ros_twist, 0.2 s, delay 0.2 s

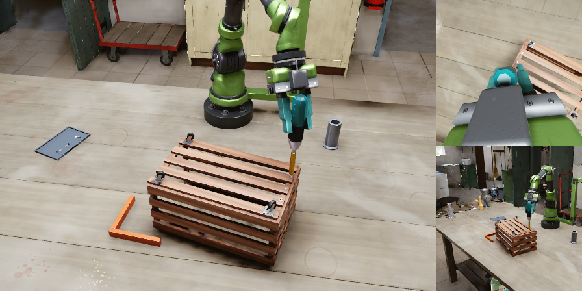R 462 214 298, 47 21 -86, 41 -91 0, 34. Camera 1207 175 805, -78 -14 -61, -16 99 -1

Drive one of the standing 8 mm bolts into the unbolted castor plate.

twist: {linear: {x: 0.003, y: 0.000, z: -0.017}, angular: {x: 0.00, y: 0.00, z: 0.00}}
gripper: {position: 0.000}
